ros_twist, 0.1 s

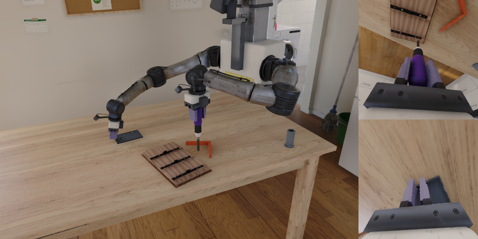R 714 -327 32, 18 -10 -98, -48 -87 0, 11. L 530 185 276, 0 -1 -100, -100 -2 0, 34. Base. Camera 1193 999 763, -52 -74 -43, -81 59 -4

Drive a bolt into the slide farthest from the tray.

right_twist: {linear: {x: -0.004, y: -0.001, z: -0.012}, angular: {x: 0.00, y: 0.00, z: 0.00}}
right_gripper: {position: 0.011}
left_twist: {linear: {x: 0.000, y: 0.000, z: 0.000}, angular: {x: 0.00, y: 0.00, z: 0.00}}
left_gripper: {position: 0.001}
cmd_vel: {linear: {x: 0.000, y: 0.000}, angular: {z: 0.00}}
